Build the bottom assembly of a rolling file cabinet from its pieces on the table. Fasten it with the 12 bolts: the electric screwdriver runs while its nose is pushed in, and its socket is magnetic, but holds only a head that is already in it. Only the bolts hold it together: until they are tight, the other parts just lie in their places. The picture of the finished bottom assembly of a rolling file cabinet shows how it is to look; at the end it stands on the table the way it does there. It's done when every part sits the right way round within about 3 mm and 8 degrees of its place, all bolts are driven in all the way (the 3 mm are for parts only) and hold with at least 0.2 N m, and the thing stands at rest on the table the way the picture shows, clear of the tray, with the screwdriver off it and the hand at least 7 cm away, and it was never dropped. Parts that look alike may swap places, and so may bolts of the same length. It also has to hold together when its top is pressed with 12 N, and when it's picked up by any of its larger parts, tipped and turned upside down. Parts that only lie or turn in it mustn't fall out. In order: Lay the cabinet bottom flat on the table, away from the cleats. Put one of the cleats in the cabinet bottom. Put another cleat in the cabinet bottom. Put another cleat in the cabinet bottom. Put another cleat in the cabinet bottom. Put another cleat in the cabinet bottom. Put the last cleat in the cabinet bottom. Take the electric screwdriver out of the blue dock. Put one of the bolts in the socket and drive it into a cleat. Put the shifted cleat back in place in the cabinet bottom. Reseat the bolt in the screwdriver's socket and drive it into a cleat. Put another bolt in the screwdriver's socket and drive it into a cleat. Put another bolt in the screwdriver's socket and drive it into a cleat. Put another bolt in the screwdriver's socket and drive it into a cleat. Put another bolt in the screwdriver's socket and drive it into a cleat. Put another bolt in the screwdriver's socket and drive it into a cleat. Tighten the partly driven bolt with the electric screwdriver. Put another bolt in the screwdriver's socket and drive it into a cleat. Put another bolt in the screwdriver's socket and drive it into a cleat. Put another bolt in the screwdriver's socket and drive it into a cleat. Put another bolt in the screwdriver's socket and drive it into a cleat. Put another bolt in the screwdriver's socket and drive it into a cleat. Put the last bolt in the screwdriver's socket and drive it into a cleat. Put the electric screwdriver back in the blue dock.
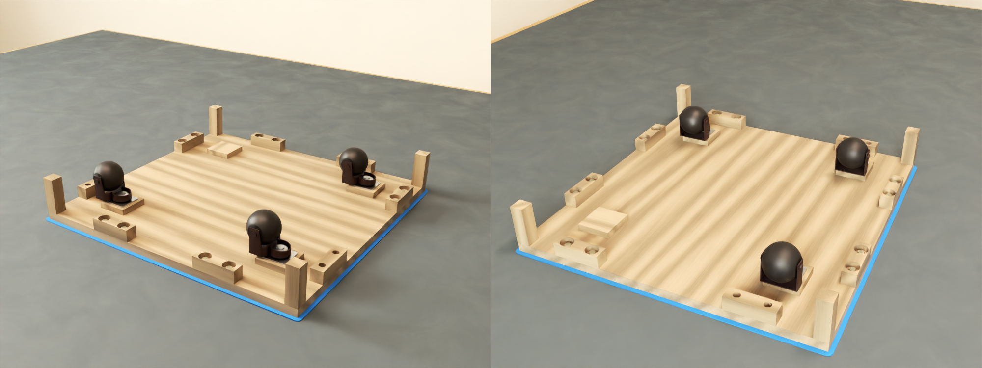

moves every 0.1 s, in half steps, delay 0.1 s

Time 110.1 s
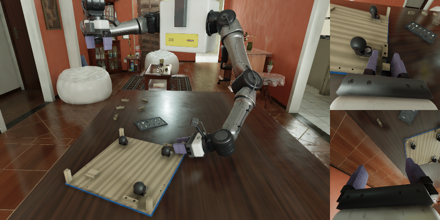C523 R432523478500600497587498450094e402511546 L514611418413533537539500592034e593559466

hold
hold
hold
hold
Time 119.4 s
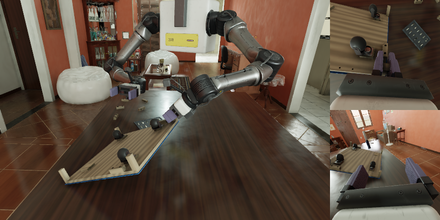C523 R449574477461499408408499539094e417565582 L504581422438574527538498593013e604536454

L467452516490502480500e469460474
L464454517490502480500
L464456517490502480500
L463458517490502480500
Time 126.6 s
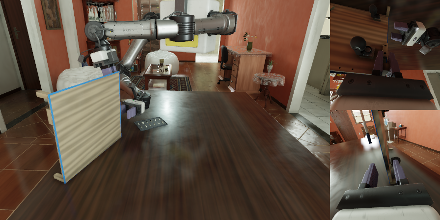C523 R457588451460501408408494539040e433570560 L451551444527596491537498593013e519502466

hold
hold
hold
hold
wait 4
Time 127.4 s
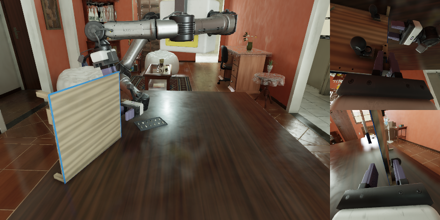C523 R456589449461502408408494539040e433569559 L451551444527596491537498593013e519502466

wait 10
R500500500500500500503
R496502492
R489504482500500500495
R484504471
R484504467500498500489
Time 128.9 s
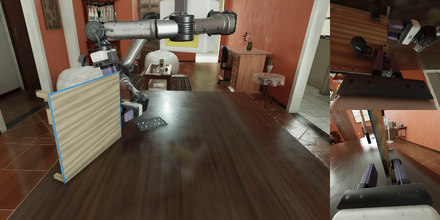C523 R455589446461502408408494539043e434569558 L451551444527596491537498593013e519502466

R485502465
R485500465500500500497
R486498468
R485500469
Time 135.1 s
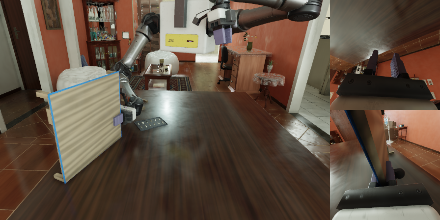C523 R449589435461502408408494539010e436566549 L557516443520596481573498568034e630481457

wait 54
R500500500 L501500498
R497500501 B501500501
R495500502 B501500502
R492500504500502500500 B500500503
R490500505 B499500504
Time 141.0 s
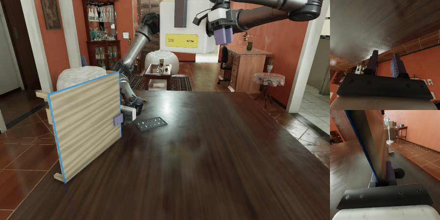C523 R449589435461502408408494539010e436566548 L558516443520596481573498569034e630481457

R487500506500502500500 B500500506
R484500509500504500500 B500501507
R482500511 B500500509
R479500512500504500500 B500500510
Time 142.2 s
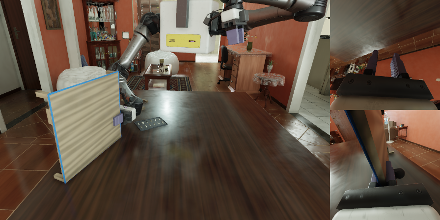C523 R449589435461502408408494539010e432566547 L570516445522596483566498575034e641481466

R460500524500508500500 B499501519
R460500524499508502500 B499500520
R457500527500510500500 B500501521
R456500529500510500500 B500501522
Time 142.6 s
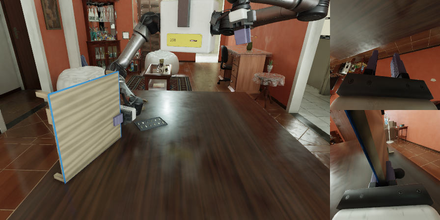C523 R449589435461502408408494539010e429565546 L578516448523596484562498579034e647481472

R454500529500510500500 B500501523
R452500530500510500500 B500500523
R452500530500510500500 B500500524
R450500529500510500500 B499501524
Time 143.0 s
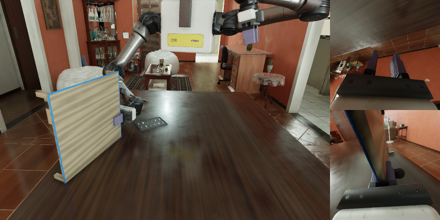C523 R449589435461502408408495539010e427565544 L586516450524596486556498583034e654481479

R449500531499512502500 B500501525
R448500533500512500500 B500501525
R448500533500512500500 B500501526
R447500532500512500500e473488524 B500501526
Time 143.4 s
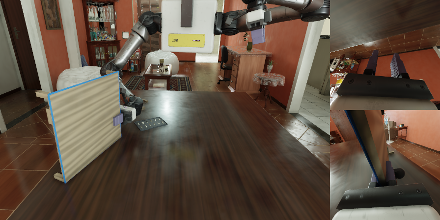C523 R449589435461502408408495539010e424564542 L595516454525596487550499586034e660481487

R447500532499512502500 B500501527
R447500532500512500500 B499501526
R447502532500512500500 B500501526
R446502534500512500500 B500501526
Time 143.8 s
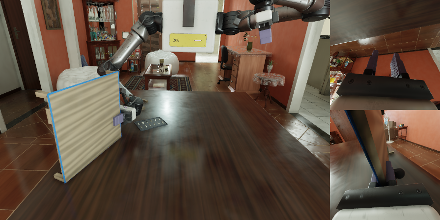C523 R449589435461502408408495539010e421562539 L605516459525596489544498590034e667481497

R447502532499512502500 B500501527
R446502534500512500500 B500501527
R447502532499512502500 B500500526
R447502530500510500500 L500500500 B500500526
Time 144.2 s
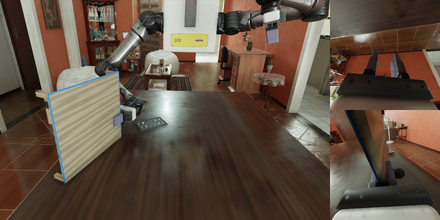C523 R449589435461502408408494539010e419560536 L614516464526596491537499593034e673481507

R447502532500510500500 B500501526
R447502530500510500500 B500501525
R450502529499510502500 B500501524
R452502530500510500500 B500501524
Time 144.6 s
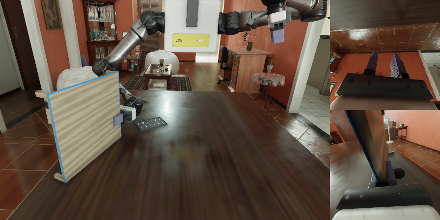C523 R449589435461502408408495539010e416558533 L622516470527596493530498595034e678481517

R452502530499510502500 B500501524
R454502529499510502500e475482517 B500501523
R455502527500510500500 B500501522
R455502527500508500500 B500501522
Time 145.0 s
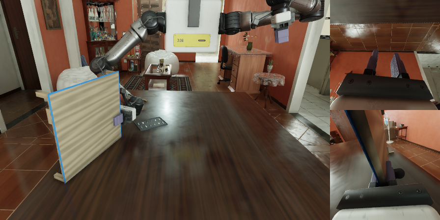C523 R449589435461502408408494539010e415555529 L629516476527596495523499597034e682481527

R457502525500508500500 B500500521
R460502524500508500500 B500500520
R462502523500508500500 B500500519
R463502521500508500500 B500501518
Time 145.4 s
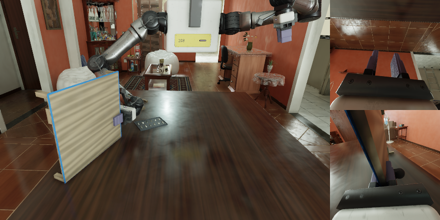C523 R449589435461502408408495539010e413552526 L635516481527596497517498598034e684481535

R466502520499508502500 B500501517
R468502519500506500500 B500501516
R471502517500506500500 B500500515
R471502516500506500500 B500500514
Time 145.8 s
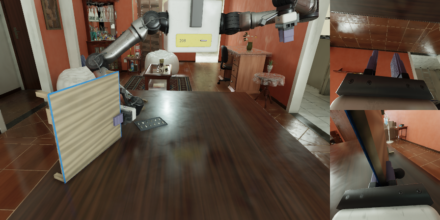C523 R449589435461502408408494539010e412549522 L639516486528596498513498599034e686481543

R474502514500506500500 B500500513
R476502513 B500501512
R479502512500504500500 B500501510
R482502509500504500500 B500500509
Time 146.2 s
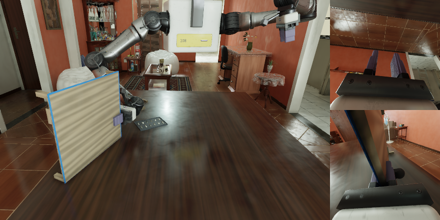C523 R449589435461502408408494539010e412547520 L643516490528596499509498600034e688481548

R485502507 B500500508
R487502506500502500500 B500500507
R490502505500502500500 B500500505
R493502502 B500500504
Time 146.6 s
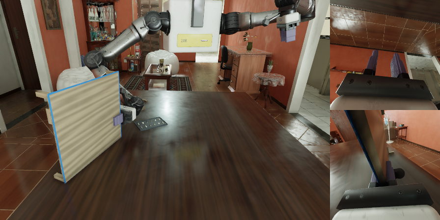C523 R449589435461502408408494539010e412546518 L644516492528596500507498600034e688481552

R496502501
R498502499
R499502497500500500500
hold
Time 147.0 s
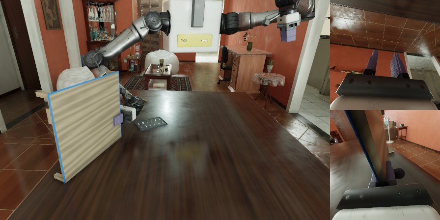C523 R449589435461502408408495539010e412545518 L645516493528596500506498600034e688481553

hold
hold
hold
hold
hold
hold
hold
hold
R500500500500500500500
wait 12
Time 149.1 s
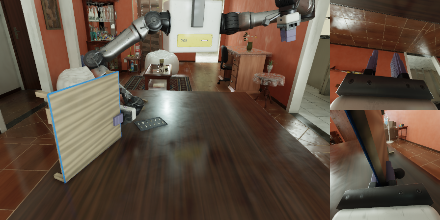C523 R449589435461502408408495539010e412545518 L645516493528596500506498600034e688481553

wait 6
R499498497
R498494495498500495500
R498488489495500490500
R512488472
R529490453
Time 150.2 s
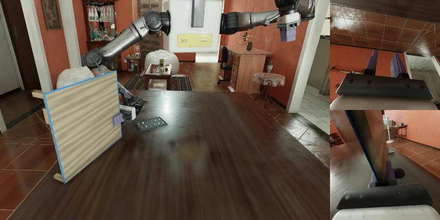C523 R449589434460503408408499540010e412545518 L645516493528596500506498600034e688481553

R541494442496496501500
R541490442
R538492445
R538494445
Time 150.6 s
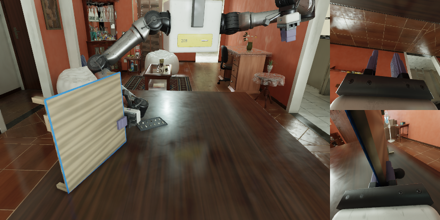C523 R456588423461504408408499539010e417550513 L645516493528596500506498600034e688481553

R542498445
R544496445
R545496448
R545496448
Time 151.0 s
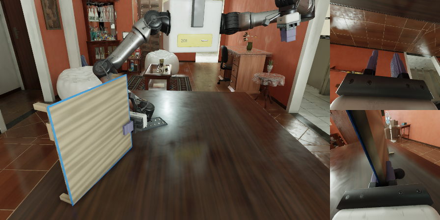C523 R465588412461503408408499539010e426555506 L645516493528596500506498600034e688481553

R544494445
R541492442
R541494442e549504462
R543498443496496501500
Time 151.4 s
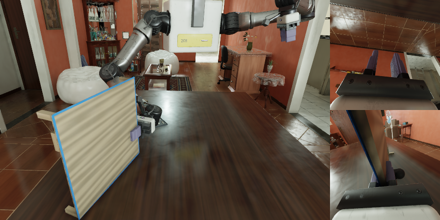C523 R473587401461503408408499539010e437558499 L645516493528596500506498600034e688481553

R545498444
R544498445
R542496447
R541494449
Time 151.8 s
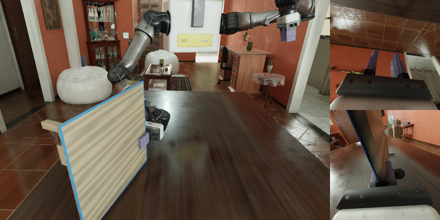C523 R482587390461503408408499539010e448559491 L645516493528596500506498600034e688481553

R537494455
R531494464
R517496481
R507496492
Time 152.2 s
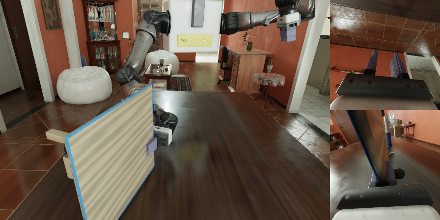C523 R489587381461503408408499539010e460559485 L645516493528596500506498600034e688481553

hold
hold
hold
hold
hold
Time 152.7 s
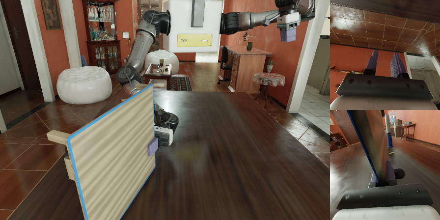C523 R489587381462503408408499538010e461559485 L645516493528596500506498600034e688481553

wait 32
R498496499
R494496500 B500500502
R487498502498500499500 B500500504
R482498504 B500500507
R477498505497502501500 B500500508
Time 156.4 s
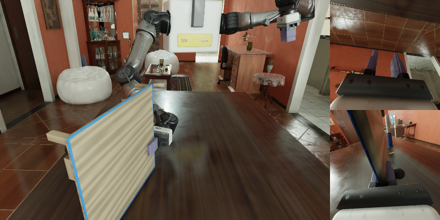C523 R489587381462503407407499538010e460559485 L645516493528596500506498600034e689481553

R473496505498504499500 B500500510
R468498506498504499500 B500500512
R461498508497506501500 B500500514
R456498510497506501500 B500500516
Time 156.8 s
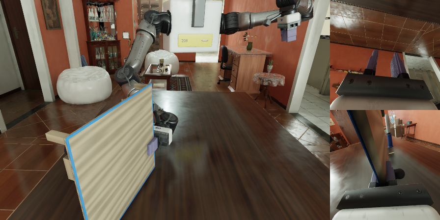C523 R489587381462503407407500538010e459559484 L647516496528596501503498600034e689481558

R452496511498506499500 B500500517
R449496512498506499500 B500500519
R444498515497508501500 B500500520
R442498514497508501500 B500500522
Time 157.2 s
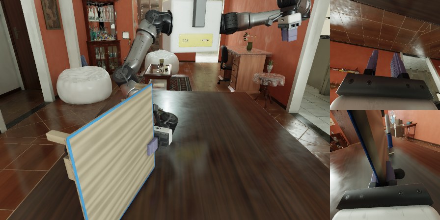C523 R489587381462503407407499538010e457559483 L651516502528596502498498600034e690481565

R440498515498508499500 B500500523
R437498516498510499500e460490512 B500500524
R435498516498508499500 B500500524
R433498517497508501500 B500500524
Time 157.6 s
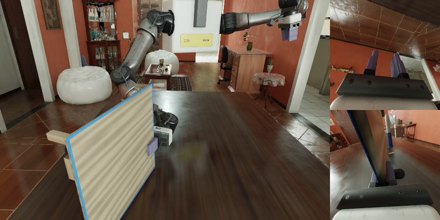C523 R489587381462503408407500538010e455557480 L656516509527596504492498600034e690481575

R433498517497508501500 B500500525
R431496516498510499500 B500500526
R431496516498510499500 B500500526
R433498517498510499500 B500500525
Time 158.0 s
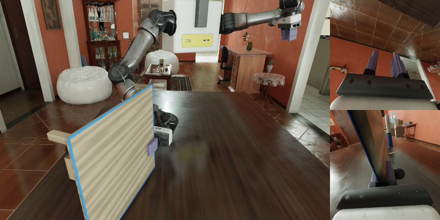C523 R489587381462502407407499538010e453555477 L660516517527596506485498599034e690481585

R433498517497508501500 B500500525
R433498515497508501500 B500500525
R435496516498508499500 B500500524
R440496515498508499500 B500500523
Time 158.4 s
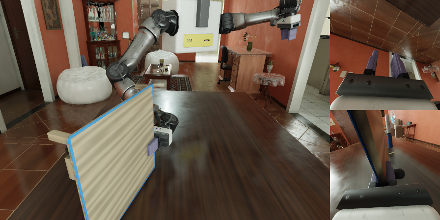C523 R489587381462502407407499538010e452553474 L664516526527596508478498597034e688481596

R442498514498508499500 B500500522
R444498515497508501500 B500500521
R447498511498506499500 B500500520
R450496510500506500500 B500500519
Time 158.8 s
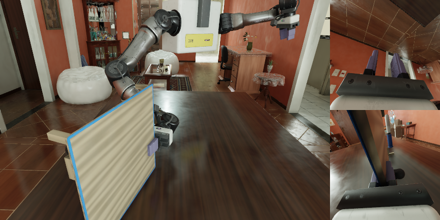C523 R489587381462502408408499538010e451550471 L666516534526596509471498596034e687481606

R454498510498506499500 B500500517
R461498510498504499500 B500500515
R466498507498504499500 B500500513
R471498505 B500500512
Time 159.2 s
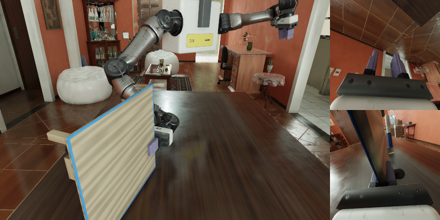C523 R489587381462502408408499538010e451548468 L668516541526596511467498594034e685481613

R475498504498502499500 B500500510
R480498504 B500500508
R485498501498500499500 B500500506
R492498499
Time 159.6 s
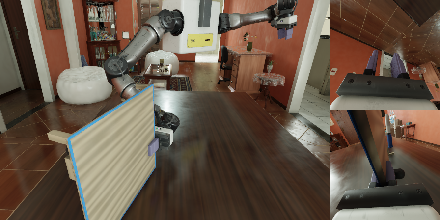C523 R489587381462502408408499538010e451546466 L669516545525596511464498593034e684481617

hold
hold
hold
hold
hold
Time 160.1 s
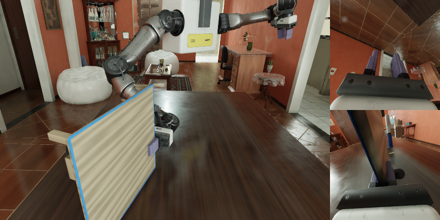C523 R489587381462502408408499538010e451546466 L669516545525596512463498593034e683481618

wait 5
R501496498500500500500
hold
L500504500
L500510500
Re492508497 L500518500e500520500
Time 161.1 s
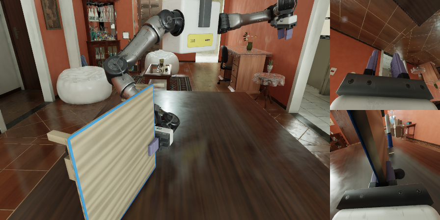C523 R489587381462503408408499538010e451546466 L669516545525596512463498593034e683481618

R500496500e486514497 L501526498
Re482516496 L498534499e500536500
Re483512494 L498534499e500536500
Re485518495 L500540500e500540500
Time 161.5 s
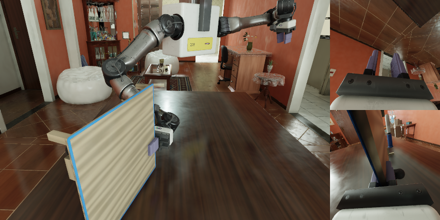C523 R489587381462503408408499538010e449548466 L669522545525596512463498593034e683486618

L500540500e500542500
R499498497 L500538500e500540500
L500536500
Re491514497 L501532498e500532500
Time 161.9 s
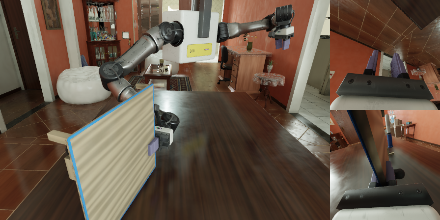C523 R489587381462503408408499538010e446551465 L669530545525596512463498593034e683494618

R499498497 L501526498
Re493514496 L498520499
R499498497 L500508500
hold
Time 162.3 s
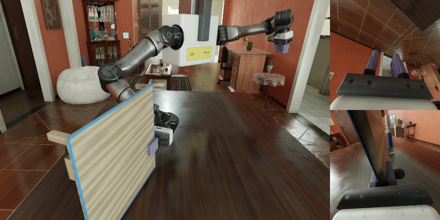C523 R489587381462503408408499538010e444553464 L669535545525596512463498593034e683500618

L501498498
hold
hold
hold
hold
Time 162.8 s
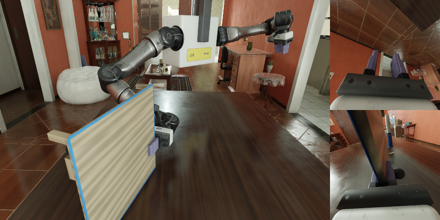C523 R489587381462502408408499538010e444554464 L669535545525596512463498593034e683501618

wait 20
R499498496
R501498477
R503500454
R503500436
R504498432498502499500
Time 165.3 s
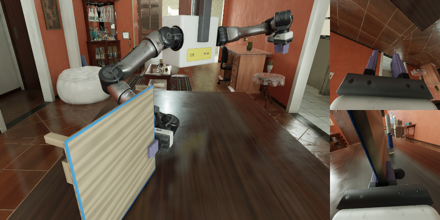C523 R489587377461502408408499539010e446555463 L669535545525596512463498593034e683501618

R505498430
R507498430
R507498430
R506498432
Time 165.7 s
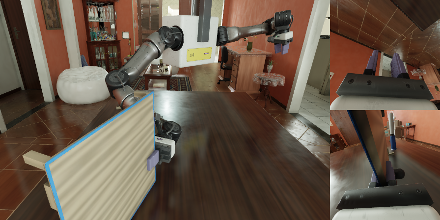C523 R490588363460502408408499540010e455559460 L669535545525596512463498593034e683501618

R506498439498500499500
R505498449
R503496467
hold
